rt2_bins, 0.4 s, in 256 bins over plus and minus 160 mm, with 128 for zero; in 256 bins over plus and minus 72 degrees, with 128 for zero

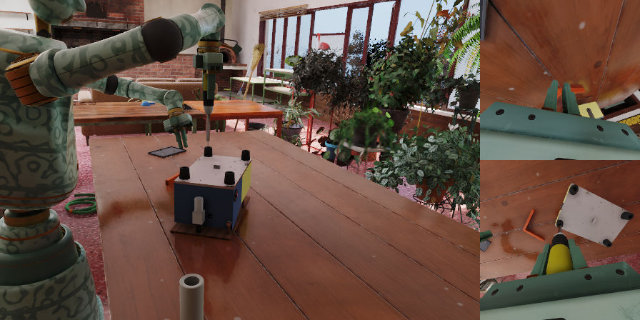R 539 -169 327, 0 0 -100, 0 -100 0, 33. L 554 189 77, 5 -57 -82, 79 -48 39, 11. Base. Camera 182 -1217 459, 39 87 -29, 92 -40 4

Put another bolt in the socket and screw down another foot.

0 128 128 128 128 128 128 203 130 159 124 144 147 165 230 128 128 128
